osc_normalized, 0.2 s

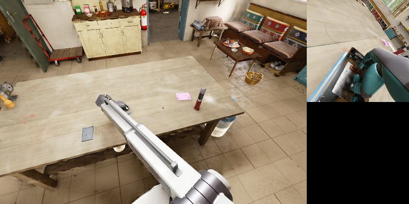R 786 206 30, -6 -4 -100, 43 -90 1, 6, tips 17 31 104, 17 68 107, 6 36 87, -9 31 78, -18 32 70. Base. Camera 31 150 904, 65 -19 -73, -27 -96 0

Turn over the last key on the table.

[-0.037, -0.098, 0.138, 0.000, 0.000, 0.000, 0.82, -0.001, -0.008, 0.000, 0.003, -0.007, -0.007, 0.000, 0.000, 0.000, 0.000, 0.000, 0.000, 0.000, 0.000, 0.000, 0.000, 0.000, 0.000]
